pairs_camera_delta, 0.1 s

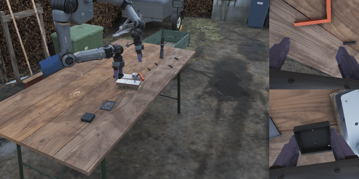R -121 -107 1896, 0 88 48, 41 -44 80, 61. L 49 -267 2129, 17 87 46, 6 -48 88, 94. Base. Camera 975, 0 -88 -48

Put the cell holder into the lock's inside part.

R: position x=+9 y=-30 z=+36 rotation rx=+0.0 ry=-3.7 rz=-2.0 grip=-10 | L: position x=+0 y=+0 z=+0 | base forward=+0 left=+0 turn_left=+0.0
